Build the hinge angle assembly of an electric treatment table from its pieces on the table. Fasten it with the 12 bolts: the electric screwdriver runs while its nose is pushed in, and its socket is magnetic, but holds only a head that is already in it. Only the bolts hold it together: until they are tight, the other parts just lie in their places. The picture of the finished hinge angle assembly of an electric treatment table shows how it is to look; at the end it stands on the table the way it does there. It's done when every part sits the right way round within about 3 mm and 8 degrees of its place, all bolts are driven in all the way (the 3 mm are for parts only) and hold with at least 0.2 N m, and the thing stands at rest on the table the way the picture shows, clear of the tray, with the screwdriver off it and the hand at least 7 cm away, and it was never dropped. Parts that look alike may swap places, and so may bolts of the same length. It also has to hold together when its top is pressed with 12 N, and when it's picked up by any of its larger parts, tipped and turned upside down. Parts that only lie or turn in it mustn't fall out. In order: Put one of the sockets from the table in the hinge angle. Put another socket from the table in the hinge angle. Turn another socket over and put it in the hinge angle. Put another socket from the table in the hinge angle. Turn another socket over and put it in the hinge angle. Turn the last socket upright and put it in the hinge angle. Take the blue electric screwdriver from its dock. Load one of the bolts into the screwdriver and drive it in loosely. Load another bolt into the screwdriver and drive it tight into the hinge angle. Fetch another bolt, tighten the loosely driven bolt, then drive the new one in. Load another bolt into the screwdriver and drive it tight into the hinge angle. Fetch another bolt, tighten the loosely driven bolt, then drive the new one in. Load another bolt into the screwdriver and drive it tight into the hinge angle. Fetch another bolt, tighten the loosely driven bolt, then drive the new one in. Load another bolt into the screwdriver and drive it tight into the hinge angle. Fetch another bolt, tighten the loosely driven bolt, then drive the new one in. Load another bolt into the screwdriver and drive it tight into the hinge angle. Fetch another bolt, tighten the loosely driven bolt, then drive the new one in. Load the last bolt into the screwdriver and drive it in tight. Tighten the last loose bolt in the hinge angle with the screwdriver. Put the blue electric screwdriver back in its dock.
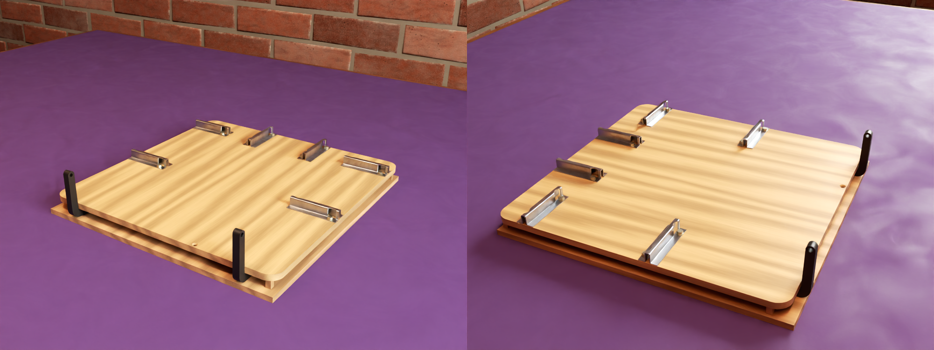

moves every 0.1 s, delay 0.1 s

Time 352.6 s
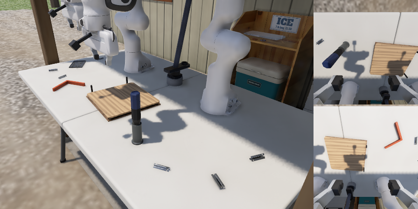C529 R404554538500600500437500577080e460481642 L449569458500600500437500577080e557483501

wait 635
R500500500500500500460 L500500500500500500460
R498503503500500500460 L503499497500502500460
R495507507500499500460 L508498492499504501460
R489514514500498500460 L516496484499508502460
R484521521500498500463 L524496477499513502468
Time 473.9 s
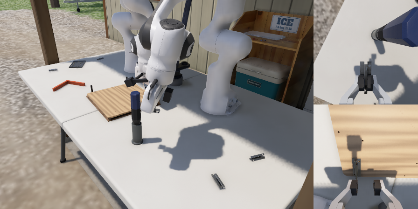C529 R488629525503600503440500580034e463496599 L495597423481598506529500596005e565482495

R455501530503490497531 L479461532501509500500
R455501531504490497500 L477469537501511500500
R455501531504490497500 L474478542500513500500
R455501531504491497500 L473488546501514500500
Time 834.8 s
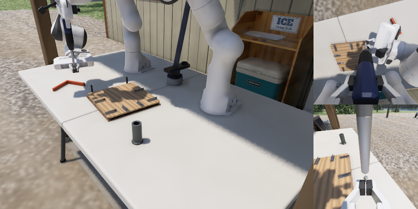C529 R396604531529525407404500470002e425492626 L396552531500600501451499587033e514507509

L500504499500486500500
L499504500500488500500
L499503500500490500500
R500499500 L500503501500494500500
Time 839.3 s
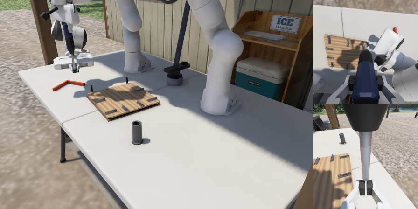C529 R396604531529525407404500470010e425492626 L396557531500600501431499572033e515507510

hold
hold
hold
hold
hold
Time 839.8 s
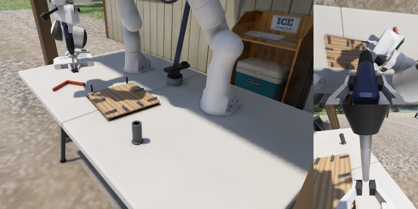C529 R396604531529525407404500470012e425492626 L396557531500600501431499572033e515507510

hold
R499499503
R497498509
R494498519501500500497 L501496500
R490500531504500501506 L502491498
R487504541507500502500 L507491494500502501500
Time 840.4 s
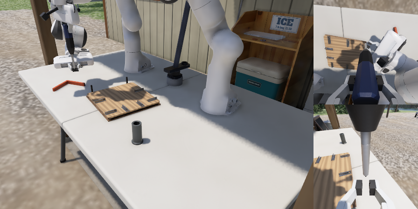C529 R395604535529525408404500470012e426491628 L396557531500600501431499572033e515507510

R485508548510499504500 L518501486500505501500
R484511551512499504500 L529512479500507500500
R484511551513499504500 L535518474500508499500
R483511551513500504500 L537519473500508499500
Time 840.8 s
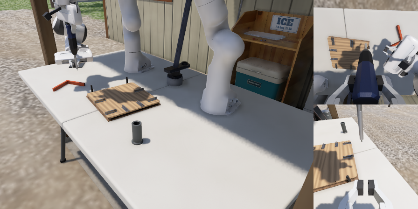C529 R389606554528538412405500470008e431487633 L403557526499600501435499576033e522499507

R483511551512500504500 L537519472500508499500
R484512552512500504500 L537519472500508500500
R484513552513499504500 L537518471499508500500
R484513552513499504500 L537518472499509499500
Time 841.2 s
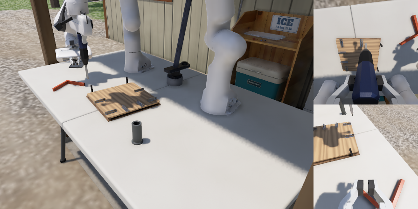C529 R383611575525554420405500470008e434486637 L418566514499600501445498584033e536490505

R484513552513500504500 L537518472499509499500
R483513552513500504500 L537519472500508499500
R483512552513500505500 L538518472500508499500
R483512552513500505500 L538519472500508499500
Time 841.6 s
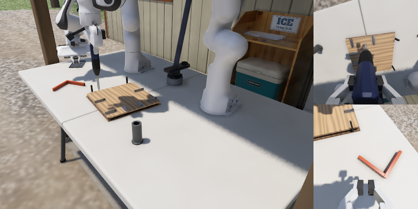C529 R376616597522569431405500470008e434485641 L433574502499600501457499590033e548485505

R484512552513500504500 L536518474500508500500
R484512552513499504500 L531519477499506500500
R484512552513499504500 L523519484499505499500
R483511552513500504500 L515518491
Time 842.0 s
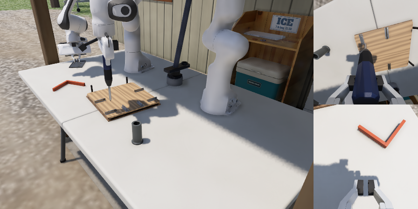C529 R370621619518581444405500469008e432486645 L448583491499600501467499595033e557483506

R484511552513500504500 L507515495
R484511552513500505500 L501509498500500500500
R483511552513500505500 L500503500
R483511552513500505500
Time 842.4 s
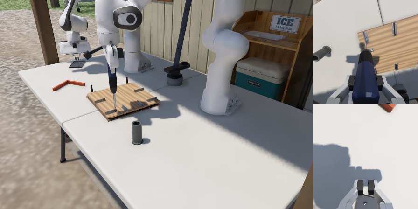C529 R363625640514590459405500469008e429487648 L452590489500600501470499595033e556483505

R483510552513500504500e486507512
R483510552513500504500
R483511553513500505500
R483512552513500505500 L500499500
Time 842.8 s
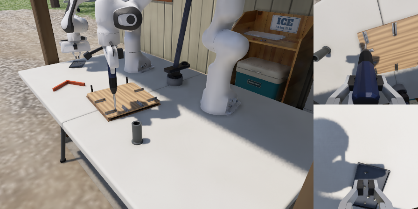C529 R357630662509597476405501469008e423490653 L452590489500600500470499595033e556483505

R484512551513500505500
R485511547512500504500
R487510540510500504500
R490510529507500503500
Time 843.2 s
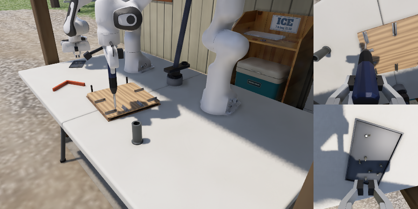C529 R351634683503600492405500468008e416495656 L452590489500600500470499595033e556483505

R494511516504500502500
R497510507
hold
hold
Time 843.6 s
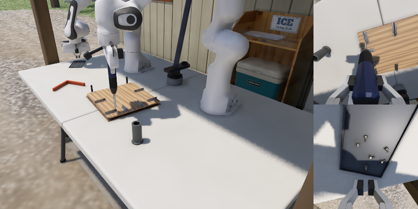C529 R348638691501600499405500469008e411499658 L452590489500600500470499595033e556483505

hold
hold
hold
hold
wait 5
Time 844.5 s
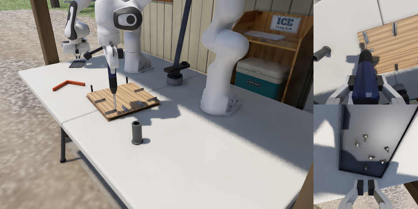C529 R348639691500600499405500469008e410499658 L452590489500600500470499595033e556483505

hold
hold
hold
hold
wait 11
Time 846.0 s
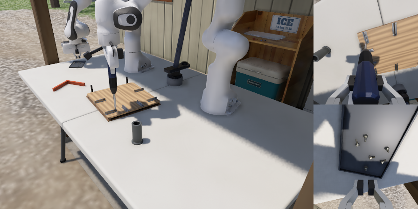C529 R348639691500600499405500469008e410499658 L452590489500600500470499595033e556483505

hold
hold
hold
hold
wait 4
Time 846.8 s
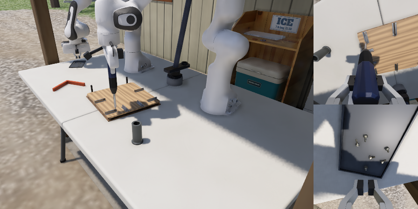C529 R348639691500600499405500469008e410499658 L452590489500600500470499595033e556483505

hold
hold
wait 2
R500502500501499500492 L500500500
R500506500 L499504500
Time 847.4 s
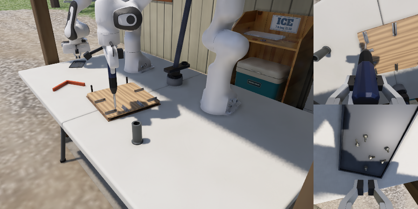C529 R348639691500600500405500468008e410499658 L452590489500600500470499595033e556483505

R500511499 L499508500
R500511500 L499509500
R499508500 L500506500
R500506499 L500504500
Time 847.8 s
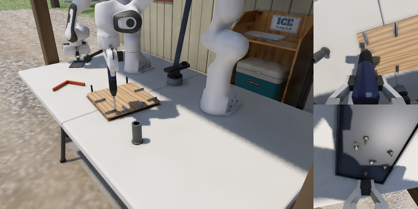C529 R348643691500600500405500468000e408501658 L451593489500600500470500595033e554483504

R501504497 L500502500
R502502494 L500502500
R502500492 L500501501
R503500491 L500501501
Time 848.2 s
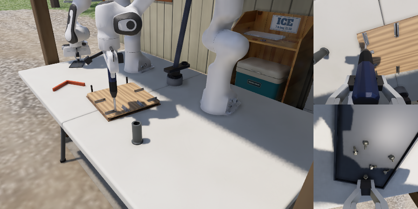C529 R348644689500600500405500468000e407502659 L451595489500600500470499595033e553484504

R503500494
R502500496 L500500500
R500500499500500500514
R500500500500500500509
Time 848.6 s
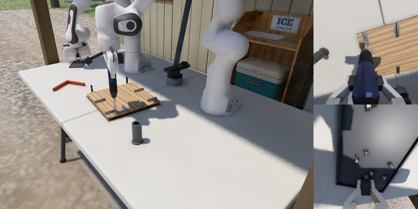C529 R349644687500600500405500468000e407501658 L451595489500600500470500595033e553484504

hold
hold
hold
R499501501
R499501502
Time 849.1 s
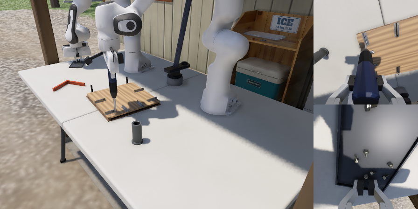C529 R349644687500600500405500468008e407501658 L451595489500600500470500595033e553484504

R499502502
hold
R500502500
R500502500
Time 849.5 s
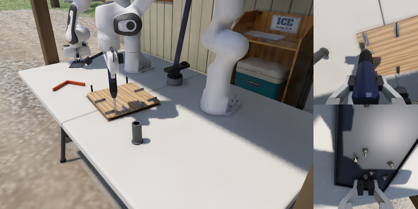C529 R349645688500600500405500468008e407502658 L451595489500600500470500595033e553484504

hold
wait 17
R501500499 L500501500
L501502500
R500500499 L501503501
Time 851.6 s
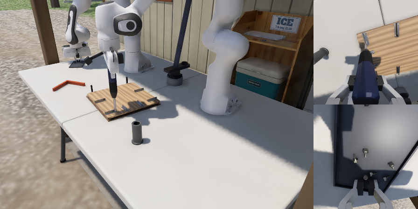C529 R349645688500600500405500468008e407502658 L451595489500600500470500595033e553484504

L501504501
L501505501
hold
L501504500
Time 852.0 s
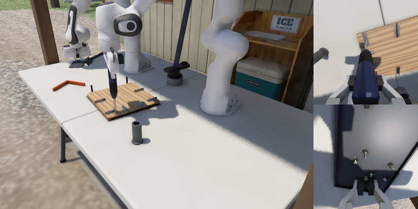C529 R349645687500600500405500468008e407502658 L452596489499600500470500595033e553484504

L501504500
hold
hold
hold
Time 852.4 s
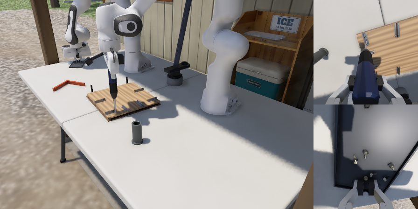C529 R349645687500600500405500468008e407502658 L452596489499600500470500595033e553484504

hold
hold
hold
hold
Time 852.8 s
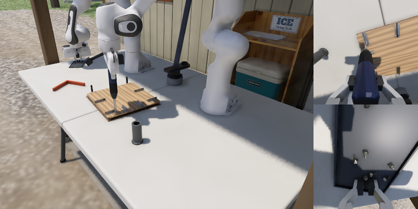C529 R349645687500600500405500468008e407502658 L452596489499600500470500595033e553484504

L500502500
L500501500
L500500500
hold
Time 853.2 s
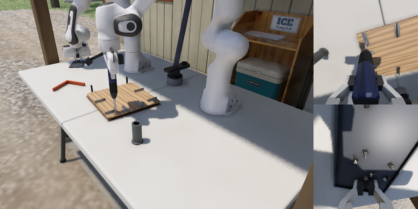C529 R349645687500600500405500468008e407502658 L451596489500600500470500595033e553484504

hold
hold
hold
hold
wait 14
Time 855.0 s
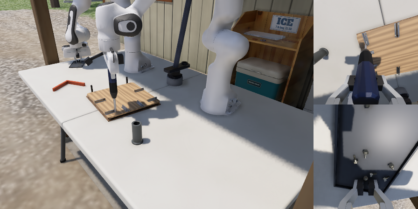C529 R349645687500600500405500468008e407502658 L452596489500600500470500595033e553484504

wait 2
R500500500500500500492 L500501500500498500500
L500500500501494500500
L499493500501493500500
L499480500500494500500
L495468503500496500500
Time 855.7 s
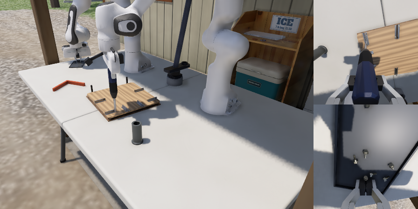C529 R349645687500600500405500468002e407502658 L452595489500600501464499593033e553484504

L488463508
R500498499 L479467516500501500500
R500494499 L470469522500502500500
R500489500 L465472527500502500500
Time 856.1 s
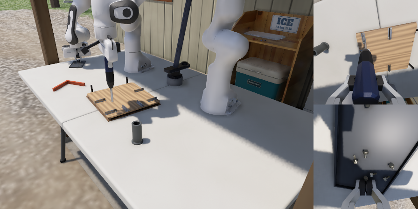C529 R349645687500600500405500468002e407502658 L447582492499600501461499592033e556483506

R500485500 L463473528500502500500
R500484500 L462473528500502501500
R500488500 L462474527500502501500
R501494500 L462473528501503501500
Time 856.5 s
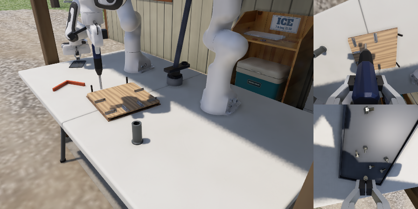C529 R349639687500600500405500468002e411498656 L430570505500600500463500593033e545486505

L462474528
R500499500 L463474528500502501500
L463474528500502500500
R500500500499500500500 L464474528500502500500
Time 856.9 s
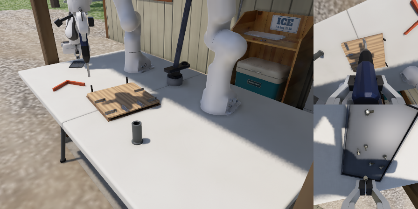C529 R349638687500600500405500468002e412497656 L417561515500600500466500594033e535491505

L464475527500502501500
L467477524500502501500
L472480521501502501500
L480490515
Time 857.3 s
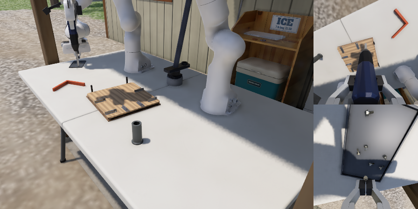C529 R349638687500600499405500468002e412497657 L402550527500600500469500595033e521501507

L489500508
L495505503
hold
hold
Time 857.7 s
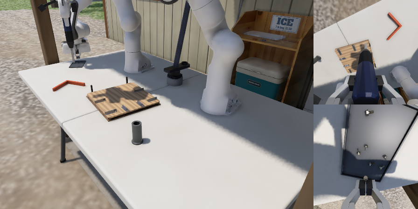C529 R349638687500600499405500468002e412497657 L397549531500600501470499595033e515507509

hold
hold
hold
L500499500
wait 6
R500496498
